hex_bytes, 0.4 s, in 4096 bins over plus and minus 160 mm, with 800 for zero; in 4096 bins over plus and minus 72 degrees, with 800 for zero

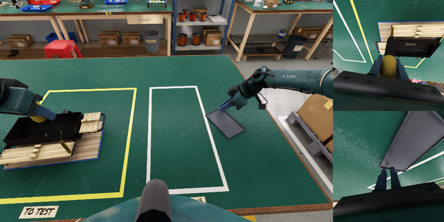R 253 500 520, -43 88 20, -42 0 -91, 12. L -326 308 293, 6 90 44, -99 0 12, 35. Base. Camera 534, 0 71 71, 100 0 0

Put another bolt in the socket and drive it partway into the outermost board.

800800800800800800E4680B80183B800800800FFC800800800
